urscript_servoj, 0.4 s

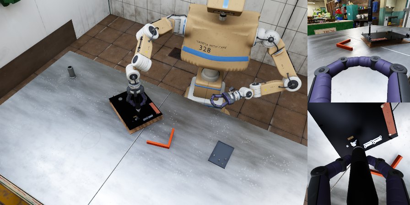R joints 114 20 -136 47 -74 43 7, 516 -362 172, -1 5 -100, -32 95 5, 22, tips 0 -19 145, 0 20 146. L joints 30 45 -93 117 32 0 122, 340 36 106, 57 -82 -3, -82 -57 0, 0, tips 0 6 130, 0 -4 130. Torso joints 446. Base. Camera 1410 -16 1270, -64 -18 -75, -27 96 0
servoj([1.9847, 0.3527, -2.3779, 0.8282, -1.2847, 0.7545, 0.1136]) # right
rq_move(210) # right
set_thumb([0.000, -0.019, 0.145]) # right
set_index([0.000, 0.020, 0.146]) # right
servoj([0.5277, 0.7881, -1.6316, 2.0403, 0.5631, -0.0075, 2.1238]) # left
rq_move(255) # left
set_thumb([0.000, 0.006, 0.130]) # left
set_index([0.000, -0.004, 0.130]) # left
set_torso([0.446])
set_base([0.000, 0.000, 0.0000])

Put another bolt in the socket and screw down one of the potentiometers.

servoj([1.9842, 0.2634, -2.3991, 0.8220, -1.3264, 0.7211, 0.1579]) # right
rq_move(240) # right
set_thumb([0.000, 0.010, 0.131]) # right
set_index([0.000, -0.021, 0.122]) # right
servoj([0.5280, 0.7881, -1.6318, 2.0413, 0.5628, -0.0082, 2.1228]) # left
set_thumb([0.000, 0.001, 0.127]) # left
set_index([0.000, 0.003, 0.126]) # left
set_base([0.000, 0.000, -0.0005])
